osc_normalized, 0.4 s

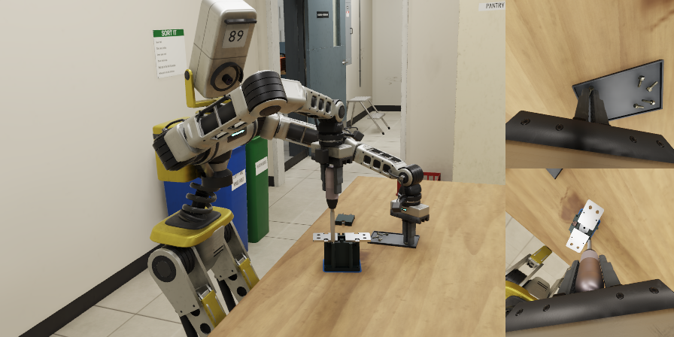R 377 23 246, 0 0 -100, 87 -49 0, 35. L 543 273 15, 0 0 -100, -87 49 0, 6. Base. Camera 789 -1313 667, -42 87 -25, 90 42 -6

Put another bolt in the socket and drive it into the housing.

[-0.001, 0.000, -0.006, 0.000, 0.000, 0.000, 0.61, 0.000, 0.000, -0.004, 0.000, 0.000, 0.000, 1.00, 0.000, 0.000, 0.000]
